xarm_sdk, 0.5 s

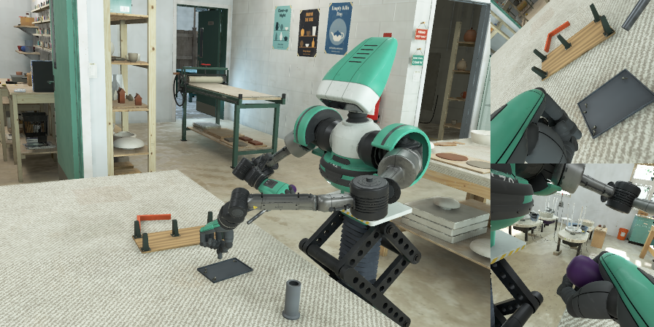R 268 -16 167, -54 27 -80, -7 93 36, 0, tips 35 63 103, 19 35 71, 6 36 68, -9 33 63, -22 32 60. L 584 69 95, 0 1 -100, -14 99 1, 0, tips 21 -44 81, 17 -47 124, 6 -43 74, -10 -40 66, -22 -39 60. Base. Camera 1116 1149 686, -47 -85 -25, -88 47 5
right.set_servo_cartesian([267.7, -16.0, 166.7, 155.7, -28.8, -163.5])
right.set_gripper_position(0)
right.move_thumb(35.4, 62.6, 103.3)
right.move_index(19.4, 35.2, 71.3)
right.move_middle(5.5, 36.2, 68.2)
right.move_ring(-9.2, 32.6, 62.8)
right.move_little(-22.0, 31.6, 59.7)
left.set_servo_cartesian([583.8, 69.5, 94.9, 179.5, 0.1, -171.7])
left.set_gripper_position(0)
left.move_thumb(20.6, -43.9, 80.5)
left.move_index(17.4, -46.7, 124.2)
left.move_middle(5.7, -43.5, 73.9)
left.move_ring(-9.6, -39.9, 66.0)
left.move_little(-22.2, -39.2, 59.8)
base.move(0.0, 0.0, 0.0)

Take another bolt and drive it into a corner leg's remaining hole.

right.set_servo_cartesian([269.0, -22.2, 107.8, 155.8, -28.5, -163.6])
right.move_thumb(34.2, 64.9, 102.2)
right.move_index(21.4, 45.2, 55.3)
right.move_middle(5.7, 45.4, 56.4)
right.move_ring(-11.1, 43.6, 54.8)
right.move_little(-22.4, 41.8, 48.8)
left.set_servo_cartesian([583.7, 69.6, 95.0, 179.5, 0.1, -171.7])
left.move_thumb(20.6, -44.0, 80.6)
left.move_index(16.9, -48.3, 125.0)
left.move_middle(5.7, -43.5, 74.0)
left.move_ring(-9.6, -39.9, 66.1)
